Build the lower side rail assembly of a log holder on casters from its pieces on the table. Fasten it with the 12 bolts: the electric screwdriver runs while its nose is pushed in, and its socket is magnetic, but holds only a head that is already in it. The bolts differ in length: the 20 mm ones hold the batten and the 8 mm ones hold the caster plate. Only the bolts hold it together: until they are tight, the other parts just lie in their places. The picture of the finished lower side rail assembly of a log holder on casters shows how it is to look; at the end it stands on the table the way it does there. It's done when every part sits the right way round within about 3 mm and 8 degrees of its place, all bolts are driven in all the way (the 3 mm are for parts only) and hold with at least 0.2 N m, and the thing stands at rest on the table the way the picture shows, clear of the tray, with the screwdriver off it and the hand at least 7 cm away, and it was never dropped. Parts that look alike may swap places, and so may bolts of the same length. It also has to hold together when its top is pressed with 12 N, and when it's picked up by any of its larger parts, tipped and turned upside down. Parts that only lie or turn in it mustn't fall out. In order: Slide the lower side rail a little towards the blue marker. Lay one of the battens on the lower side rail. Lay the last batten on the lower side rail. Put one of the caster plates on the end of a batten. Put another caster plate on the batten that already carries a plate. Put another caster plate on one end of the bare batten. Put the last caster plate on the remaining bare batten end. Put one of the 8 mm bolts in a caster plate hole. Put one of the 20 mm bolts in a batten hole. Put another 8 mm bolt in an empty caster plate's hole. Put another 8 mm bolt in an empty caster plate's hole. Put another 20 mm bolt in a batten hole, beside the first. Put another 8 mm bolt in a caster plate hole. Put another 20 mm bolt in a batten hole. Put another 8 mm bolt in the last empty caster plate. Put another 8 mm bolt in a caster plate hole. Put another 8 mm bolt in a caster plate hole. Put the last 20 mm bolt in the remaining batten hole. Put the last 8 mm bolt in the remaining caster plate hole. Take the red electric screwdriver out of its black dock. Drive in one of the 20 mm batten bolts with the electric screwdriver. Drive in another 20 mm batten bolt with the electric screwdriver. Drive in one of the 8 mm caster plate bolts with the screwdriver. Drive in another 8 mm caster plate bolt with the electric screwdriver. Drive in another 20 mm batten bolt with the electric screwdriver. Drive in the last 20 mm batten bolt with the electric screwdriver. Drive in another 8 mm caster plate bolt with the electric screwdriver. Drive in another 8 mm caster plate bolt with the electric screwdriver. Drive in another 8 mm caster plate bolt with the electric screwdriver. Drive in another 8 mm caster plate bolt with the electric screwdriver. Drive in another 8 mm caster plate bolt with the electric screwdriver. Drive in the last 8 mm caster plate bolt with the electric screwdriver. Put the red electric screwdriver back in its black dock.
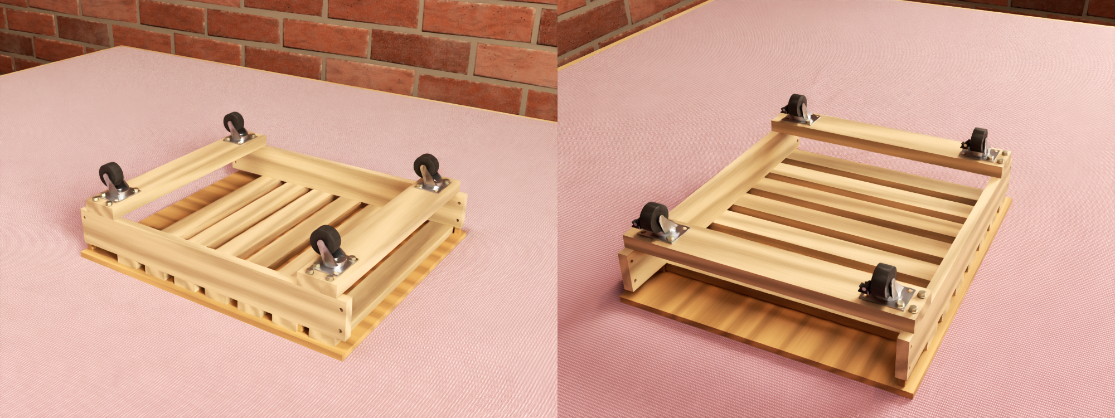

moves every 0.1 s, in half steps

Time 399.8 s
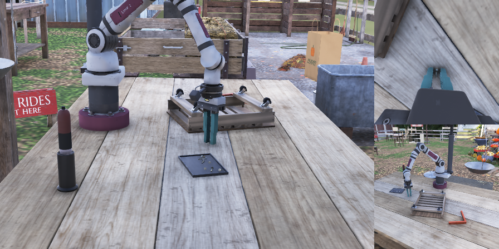C516 R522618607500600500571500430015

R500496500486500515500
R502494501476500526500
R501492498465500534500
R499492497458500540500
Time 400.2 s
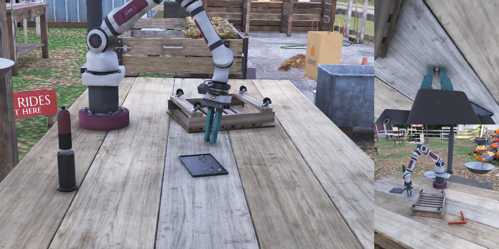C516 R521617607483597483571500430015

R503490499454500544500
R504492502453500546500
R505492504455500547500
R505494504460500541500
